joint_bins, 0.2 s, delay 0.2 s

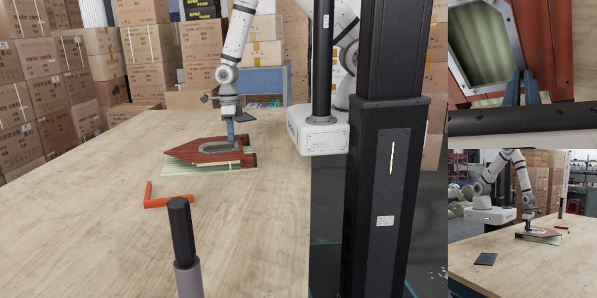R joints -80 36 124 10 20 -15, 118 420 57, -6 1 -100, 100 -8 -6, 6. Torso joints 503. Base. Camera -1004 390 427, 94 5 -34, 2 -100 -8

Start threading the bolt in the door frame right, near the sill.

126 127 131 122 121 214 0 128 128 128 128
